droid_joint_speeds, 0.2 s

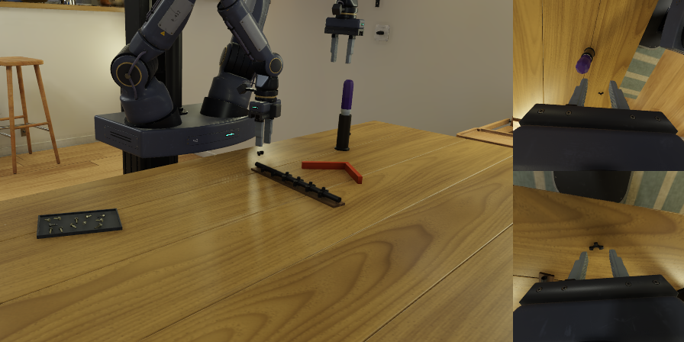R joints -39 50 12 111 144 -41 -114, 305 77 44, 0 -1 -100, -23 97 -1, 38. L joints -33 1 -41 98 -19 79 95, 372 341 281, -1 -1 -100, -98 -18 1, 38. Torso joints 455. Base. Camera 1264 -976 397, -65 70 -30, 72 69 5

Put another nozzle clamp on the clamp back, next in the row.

[-0.01, 0.01, 0.00, 0.01, -0.01, 0.01, 0.02, 0.65, 0.00, 0.00, 0.00, 0.00, 0.00, 0.00, 0.00, 0.65, 0.000, 0.000, 0.000, 0.00]
